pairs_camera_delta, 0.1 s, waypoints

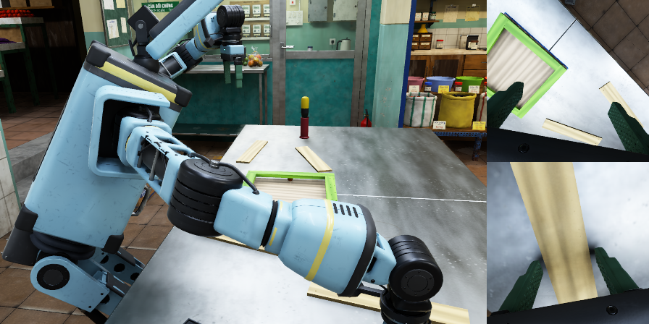R 240 344 631, 3 94 34, 52 -30 80, 68. L -35 -270 1345, 3 94 33, -33 -30 89, 110. Base. Camera 563, -3 -94 -34

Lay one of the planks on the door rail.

R: position x=+0 y=+4 z=+1 rotation rx=-0.1 ry=-0.5 rz=-0.3 | L: position x=+0 y=+0 z=+0 | base forward=+0 left=+0 turn_left=+0.0
